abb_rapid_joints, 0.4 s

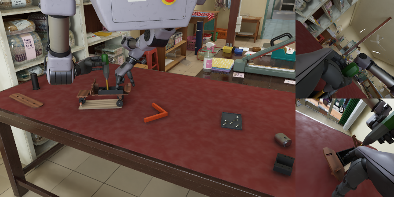R joints 39 -13 38 26 -83 -101, 526 -44 848, 1 -1 -100, -26 96 -2, 70, tips 15 -12 123, 26 102 125, 5 44 74, -11 40 66, -27 38 59. L joints 15 7 72 100 -70 -6, 514 58 1008, -26 -97 1, -96 26 -6, 27, tips 16 -25 124, 22 -67 125, 5 -67 125, -12 -66 122, -31 -61 109. Torso joints 593. Base. Camera -755 219 1391, 86 -27 -43, -30 -95 -1
T_ROB_R: MoveAbsJ [38.8,-13.0,38.5,25.9,-83.3,-101.0], vmax, fine, tool0;
T_ROB_R: g_MoveTo 69.9;
T_ROB_R: Set_thumb [15.0,-12.0,123.1];
T_ROB_R: Set_index [25.6,102.2,125.5];
T_ROB_R: Set_middle [5.0,43.7,74.2];
T_ROB_R: Set_ring [-11.3,40.2,65.9];
T_ROB_R: Set_little [-27.1,37.9,59.2];
T_ROB_L: MoveAbsJ [15.4,6.5,71.6,99.9,-70.2,-6.4], vmax, fine, tool0;
T_ROB_L: g_MoveTo 27.0;
T_ROB_L: Set_thumb [16.1,-24.7,124.4];
T_ROB_L: Set_index [22.2,-66.7,125.4];
T_ROB_L: Set_middle [5.0,-66.6,125.0];
T_ROB_L: Set_ring [-12.5,-66.3,121.6];
T_ROB_L: Set_little [-30.9,-60.8,109.4];
Set_torso [592.6];
Set_base [0.0,0.0,0.0];

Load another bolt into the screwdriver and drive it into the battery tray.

T_ROB_R: MoveAbsJ [38.1,-13.2,39.3,24.6,-83.0,-100.7], vmax, fine, tool0;
T_ROB_R: g_MoveTo 55.5;
T_ROB_R: Set_thumb [15.1,-12.0,123.2];
T_ROB_R: Set_index [24.5,91.2,127.9];
T_ROB_R: Set_middle [5.0,43.7,74.3];
T_ROB_R: Set_ring [-11.4,40.3,65.4];
T_ROB_R: Set_little [-27.3,37.8,59.0];
T_ROB_L: MoveAbsJ [15.2,6.5,71.1,99.6,-70.1,-6.8], vmax, fine, tool0;
T_ROB_L: g_MoveTo 12.4;
T_ROB_L: Set_thumb [18.2,-56.5,112.5];
T_ROB_L: Set_index [21.2,-46.6,118.3];
T_ROB_L: Set_middle [5.0,-56.7,121.2];
T_ROB_L: Set_ring [-14.5,-62.4,120.8];
T_ROB_L: Set_little [-33.1,-60.4,109.5];
Set_base [0.1,-0.1,0.0];
